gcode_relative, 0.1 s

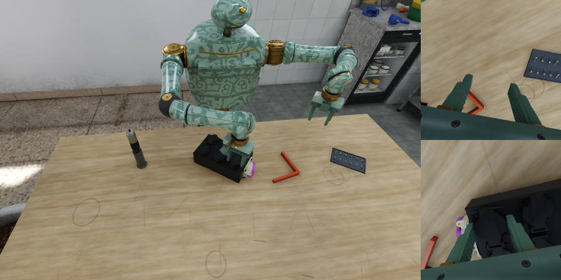R 564 -20 102, 0 -1 -100, -60 -80 1, 49. L 439 370 180, 0 0 -100, 61 80 1, 58. Base. Camera 1099 -192 797, -69 9 -72, 12 99 1

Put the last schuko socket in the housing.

T1 G91 G1 X0.0 Y0.0 Z0.0 A0.0 B0.0 C0.0 S39.1
